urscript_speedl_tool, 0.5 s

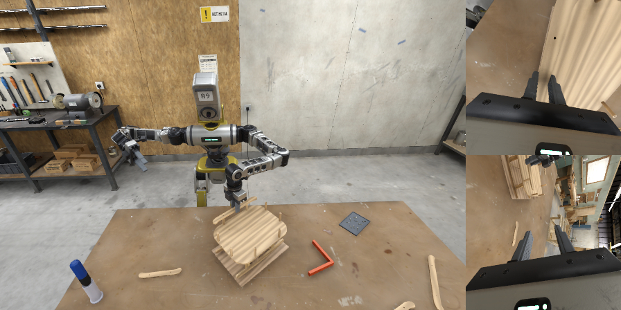R -431 548 859, 69 42 -59, 32 -91 -27, 44. L -16 751 776, 0 100 0, 62 0 -79, 20. Base. Camera 944, -2 51 86, 100 4 0

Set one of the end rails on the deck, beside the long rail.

speedl(in_tool([0.000, 0.000, 0.000, 0.00, 0.00, 0.00]), a=5) # right
rq_move(152) # right
speedl(in_tool([0.000, 0.000, -0.001, 0.00, 0.00, 0.00]), a=5) # left
rq_move(171) # left
set_base([0.000, 0.000, 0.000])
